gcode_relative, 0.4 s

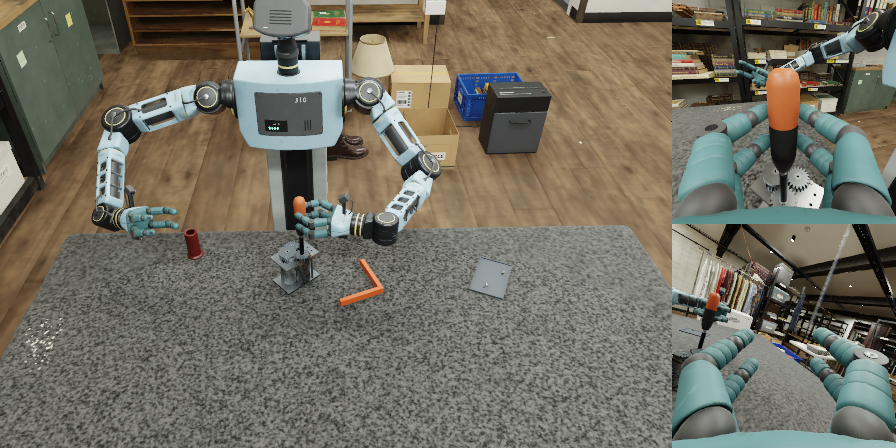R 503 -310 262, 47 83 30, 75 -56 36, 59, tips 19 -38 131, 19 37 131, -19 37 131, -19 -37 130. L 462 44 243, -25 -97 0, -97 25 0, 24, tips 19 19 131, 19 -21 130, -19 -21 130, -19 20 131. Base. Camera 1596 121 1146, -77 1 -63, 1 100 0

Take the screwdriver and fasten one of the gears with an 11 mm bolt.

T1 G91 G1 X0.0 Y0.0 Z0.0 A0.0 B0.0 C0.0 S59.5
T2 G91 G1 X-0.1 Y-0.1 Z5.9 A0.0 B0.0 C0.0 S9.7
